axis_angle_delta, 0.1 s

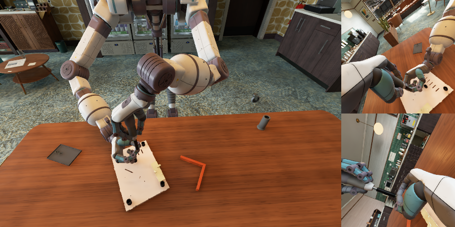R 739 -84 926, 25 94 21, 97 -25 -7, 0, tips 24 51 133, 28 65 135, 9 54 86. L 740 -88 1052, 6 7 -100, -26 96 5, 18, tips 21 -38 152, 35 -80 154, 9 -74 155. Base. Camera 1112 38 1487, -73 3 -68, 5 100 -2

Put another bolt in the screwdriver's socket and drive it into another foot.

right position: 0.0 0.0 0.0; thumb: 0.1 0.4 -0.2; index: 0.0 -0.2 -0.1; middle: 0.0 0.0 -0.1
left position: -0.1 0.0 0.0; rotation: -0.01 0.00 1.00 1.5; gripper: 0.3; thumb: 0.5 -3.2 -1.3; index: -0.5 2.3 -0.9; middle: 0.0 0.6 -0.2
base: 0.0 0.0 0.0
